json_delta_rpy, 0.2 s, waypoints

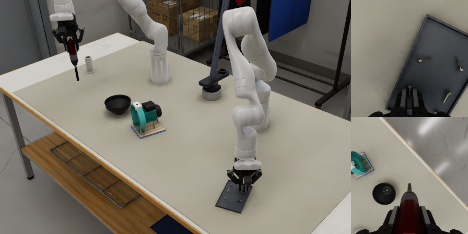R 599 -260 403, -1 0 -100, 71 -70 0, 30. L 454 557 30, 0 0 -100, 70 -71 0, 6. Camera 1416 1238 1095, -57 -61 -54, -71 70 -4

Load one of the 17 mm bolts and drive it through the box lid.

{"right": {"position": {"x": 0.0, "y": 0.1, "z": 0.9}, "grip": 0.23}, "left": {"position": {"x": 0.0, "y": 0.0, "z": -3.0}, "grip": 0.00}}
